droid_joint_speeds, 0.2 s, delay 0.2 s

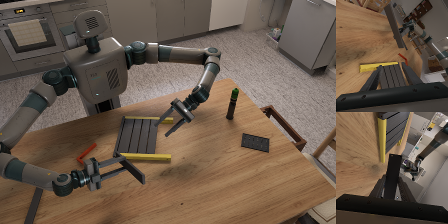R joints 75 58 -84 99 -24 48 -17, 593 -142 167, 1 97 -26, -38 24 89, 43. L joints 84 58 -85 114 -48 48 4, 529 106 177, -6 -85 -52, -52 -41 74, 69. Torso joints 581. Base. Camera 1228 -304 1114, -59 38 -71, 56 83 -2

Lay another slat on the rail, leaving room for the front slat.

[-0.05, -0.24, 0.05, 0.31, 0.23, -0.49, -0.32, 0.74, -0.34, -0.34, 0.31, -0.17, 0.62, -0.31, -0.53, 0.46, -0.020, 0.000, 0.000, 0.00]
